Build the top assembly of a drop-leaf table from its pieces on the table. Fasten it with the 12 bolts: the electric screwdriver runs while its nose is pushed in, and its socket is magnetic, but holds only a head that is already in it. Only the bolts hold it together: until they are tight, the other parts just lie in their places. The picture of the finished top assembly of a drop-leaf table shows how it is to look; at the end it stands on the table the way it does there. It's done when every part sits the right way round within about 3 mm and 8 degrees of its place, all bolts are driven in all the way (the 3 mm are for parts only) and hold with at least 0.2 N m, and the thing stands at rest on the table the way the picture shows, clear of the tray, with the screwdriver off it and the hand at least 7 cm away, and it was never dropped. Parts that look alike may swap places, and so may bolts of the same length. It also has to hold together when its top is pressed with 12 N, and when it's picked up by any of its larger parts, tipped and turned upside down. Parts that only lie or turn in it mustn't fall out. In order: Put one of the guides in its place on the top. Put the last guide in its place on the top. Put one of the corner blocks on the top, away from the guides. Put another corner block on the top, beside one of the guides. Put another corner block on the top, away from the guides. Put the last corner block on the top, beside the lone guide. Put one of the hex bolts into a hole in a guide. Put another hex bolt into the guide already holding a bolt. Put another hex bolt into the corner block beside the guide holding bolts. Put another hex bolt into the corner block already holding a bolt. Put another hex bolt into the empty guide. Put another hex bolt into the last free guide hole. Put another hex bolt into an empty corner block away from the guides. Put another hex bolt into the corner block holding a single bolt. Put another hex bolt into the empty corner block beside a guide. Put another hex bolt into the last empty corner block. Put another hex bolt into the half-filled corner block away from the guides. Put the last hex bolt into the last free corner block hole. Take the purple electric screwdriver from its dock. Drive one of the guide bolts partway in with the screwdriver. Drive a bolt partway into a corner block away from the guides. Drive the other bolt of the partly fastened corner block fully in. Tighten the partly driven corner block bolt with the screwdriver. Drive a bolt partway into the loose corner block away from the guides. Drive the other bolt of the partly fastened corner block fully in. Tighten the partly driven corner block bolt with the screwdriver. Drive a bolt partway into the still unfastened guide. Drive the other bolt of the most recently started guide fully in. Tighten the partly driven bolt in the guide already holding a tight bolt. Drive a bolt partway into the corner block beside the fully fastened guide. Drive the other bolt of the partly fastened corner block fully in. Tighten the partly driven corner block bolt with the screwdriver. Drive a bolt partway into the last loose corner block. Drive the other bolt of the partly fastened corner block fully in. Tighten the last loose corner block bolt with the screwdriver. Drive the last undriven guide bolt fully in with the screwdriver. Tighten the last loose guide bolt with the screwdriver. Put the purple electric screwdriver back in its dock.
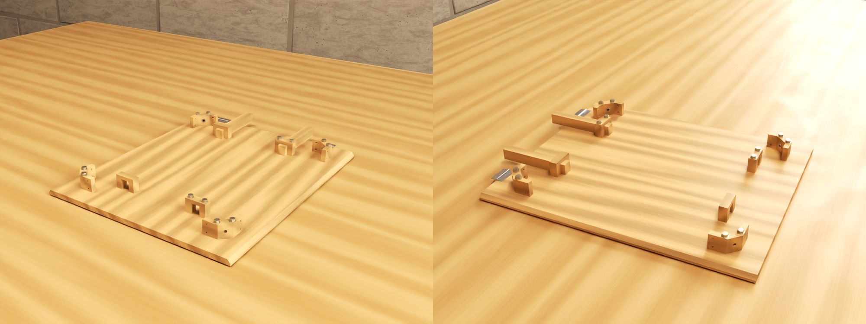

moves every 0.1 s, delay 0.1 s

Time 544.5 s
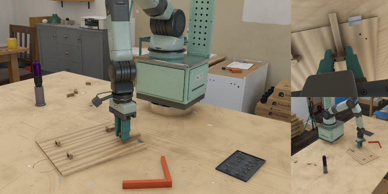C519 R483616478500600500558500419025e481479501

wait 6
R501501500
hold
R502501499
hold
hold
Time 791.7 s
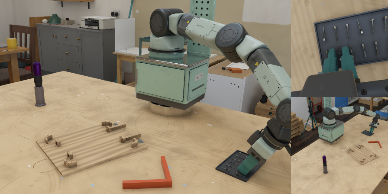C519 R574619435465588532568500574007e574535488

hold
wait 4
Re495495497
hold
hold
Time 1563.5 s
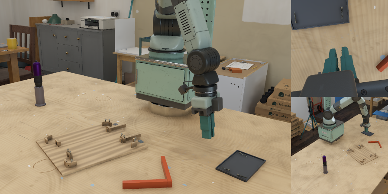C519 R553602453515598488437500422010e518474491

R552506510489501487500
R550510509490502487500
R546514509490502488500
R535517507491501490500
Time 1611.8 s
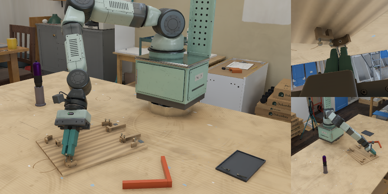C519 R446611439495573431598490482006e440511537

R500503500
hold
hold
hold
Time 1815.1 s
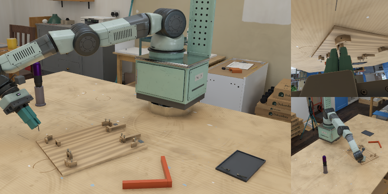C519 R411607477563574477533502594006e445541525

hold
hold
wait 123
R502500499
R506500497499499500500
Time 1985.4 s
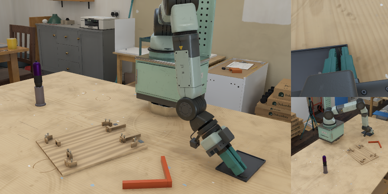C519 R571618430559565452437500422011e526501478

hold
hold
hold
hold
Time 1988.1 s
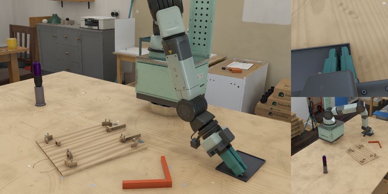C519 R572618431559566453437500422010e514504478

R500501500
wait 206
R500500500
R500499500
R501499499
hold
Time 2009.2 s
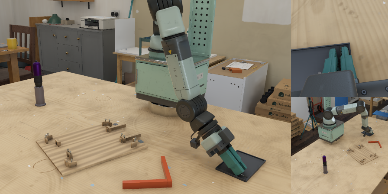C519 R572618431559566453437500422010e514504478

R501500499
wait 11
R500501500
hold
R500502500
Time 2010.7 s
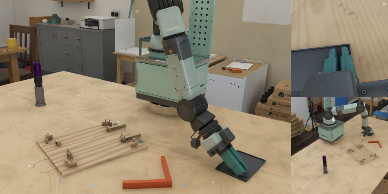C519 R572618430559566453437500422010e515504478

hold
R500502500500500500490
hold
hold
hold
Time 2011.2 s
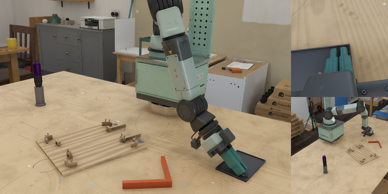C519 R572618430559565452437500422006e514504478

R500501500
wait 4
Re491504500
hold
hold
hold
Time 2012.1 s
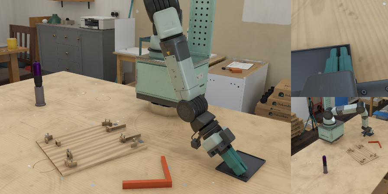C519 R572618430559565452437500422006e512505478

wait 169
R500498501
R500491500
R497482500500502501500
R490473501501506502500
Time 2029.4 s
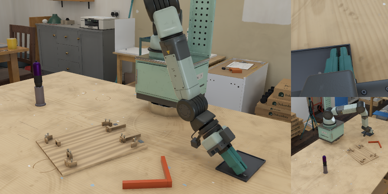C519 R572617430559565452437500422006e512504478

R484472503503511503500
R482477503504515504500
R481485504505518504500
R481490504506520504500
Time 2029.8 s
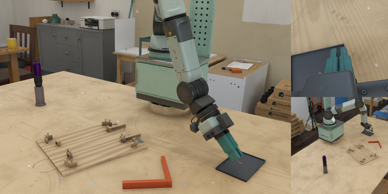C519 R567607431549569447427500432006e516490482

R479491504507522504500
R477492504508524504500
R475492504509526504500
R472493504510528504500
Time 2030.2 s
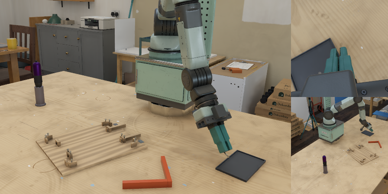C519 R558603433529576442410501456006e526480487

R470493503511530503500
R470495503511531502500
R470496503511531500500
R469496503511531499500
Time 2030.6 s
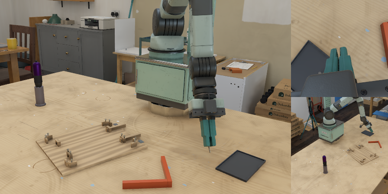C519 R546600435503585448400501496006e539473492

R468496502511531498500
R469496502511530497500
R468497502511530495500
R468498502510530494500
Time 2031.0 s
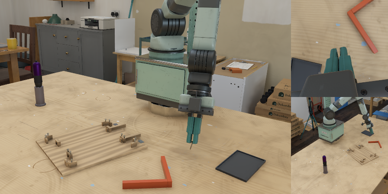C519 R533599436486592464408501539006e551473496

R468499502509530493500
R467499502508530493500
R464499503507531492500
R465499503506530491500
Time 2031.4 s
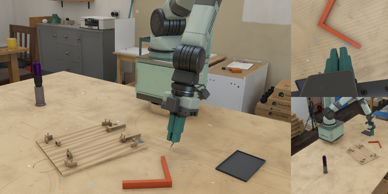C519 R520598437485597484434502575006e553478493

R464499503505530490500
R466499503504529490500
R464500503502530489500
R464500503501530489500
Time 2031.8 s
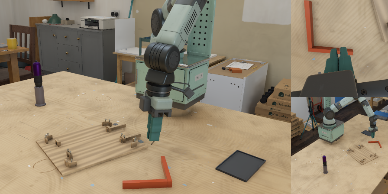C519 R505597438494600496471502596006e544482488

R464501504500530489500
R464501505499530489500
R465501505497530489500
R464501506496530489500
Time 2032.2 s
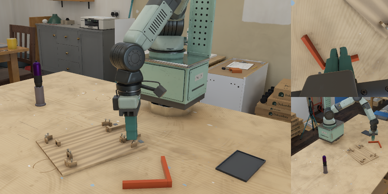C519 R491597440508600496515503599006e529484485

R464501506495530489500
R465503506494530490500e466502503
R464503506493531491500
R465504506493530492500
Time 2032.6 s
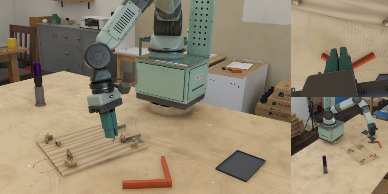C519 R476598443519597483556504583006e513484486

R466503507492530493500
R468505507491529494500
R469505507491528495500
R472506506491525496500e479501507
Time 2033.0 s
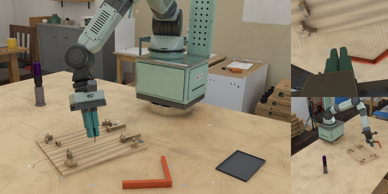C519 R462600445517592464585504552006e500484489

R476506505492522498500
R478507505492521499500
R481508504493520499500
R484510504493518499500
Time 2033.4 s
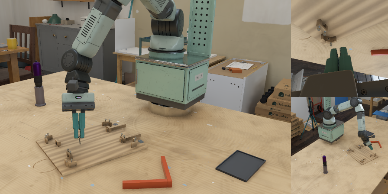C519 R452602448506586449598505520006e492485492

R488510503494515500500
R493509502496510500500
R497506500
R498503500500501500500
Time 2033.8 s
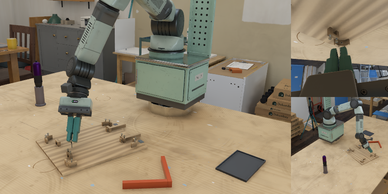C519 R447606449495581442600505499006e489488491

hold
R500500500
hold
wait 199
R499500497500500501500
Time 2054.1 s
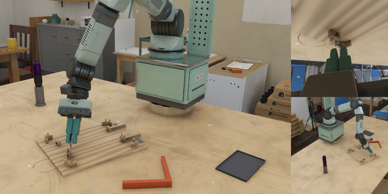C519 R446607449495581442600505498006e489488491

R499500492500498501500
R498501484500495502500
R497502477500493502500
R497506478500494502500
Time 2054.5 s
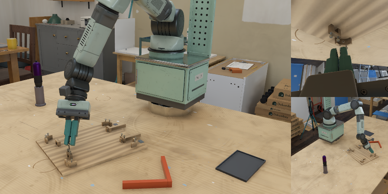C519 R446607445496581442600507502006e489489491

R498509486499496502500
R499509494
R499506498
R500504500
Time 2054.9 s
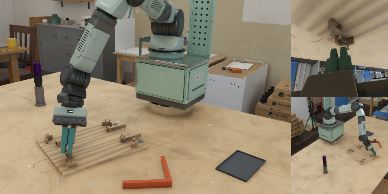C519 R445610439497581441599509507006e488494489

hold
hold
R500500500
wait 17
R500500500500501500500
R501500501500503501500
R501500501500503501500
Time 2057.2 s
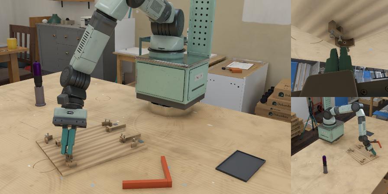C519 R445611440497581441599509507006e488495489

hold
hold
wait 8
R500501500
R500502500
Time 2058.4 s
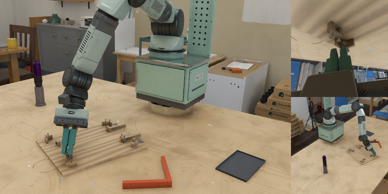C519 R445611440495581441599510504006e489494488

R500502500
R500502500
R500502500
R500502500
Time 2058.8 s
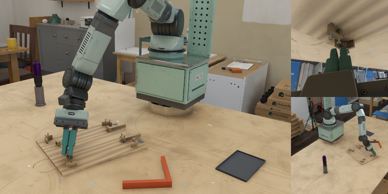C519 R445612440495581441599510504006e489495488

R500502500
R500502500
R500502500
R500502500
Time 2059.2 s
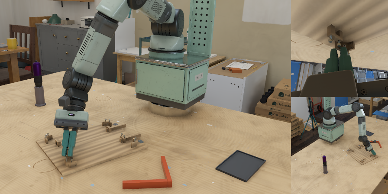C519 R445613440495581441599510504006e488496488

R500503500
hold
R500502500
hold
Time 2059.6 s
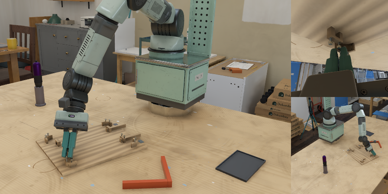C519 R445614440495581441599510504006e488497488

hold
hold
Re482493512
hold
hold
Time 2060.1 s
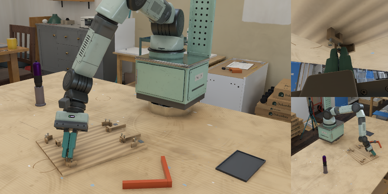C519 R445614440495581441599510504006e486496489

hold
hold
hold
hold
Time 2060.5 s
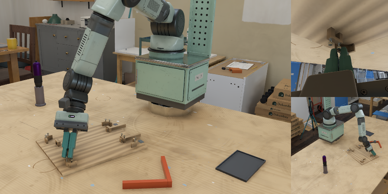C519 R445614440495581441599510504006e484495491

hold
hold
hold
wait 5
R500499500500499499500
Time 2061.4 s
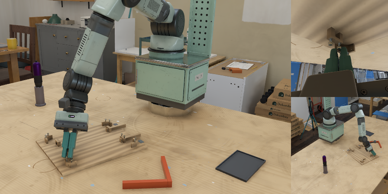C519 R445614440495581441599510504006e484495491

R500499499500498499500
R499499498500497499500
R499500498
hold
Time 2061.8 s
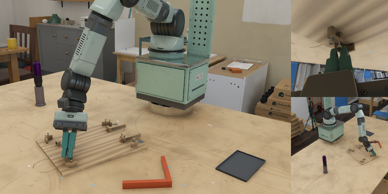C519 R445614439497581441599508507006e483495491

R500501500501500500514
R500501500501500500504
hold
hold
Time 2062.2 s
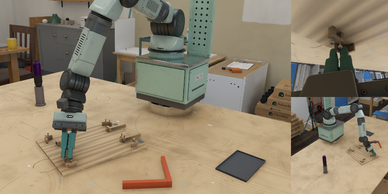C519 R445614439497581442599508507010e482495491

hold
hold
hold
hold
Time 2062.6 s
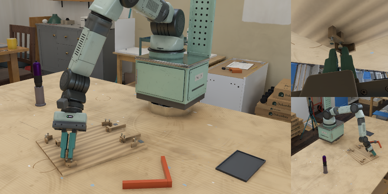C519 R445614439497581442599508507010e482495491

hold
hold
hold
hold
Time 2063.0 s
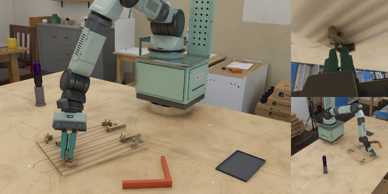C519 R445614439497581442599508507010e482495491

hold
hold
hold
hold
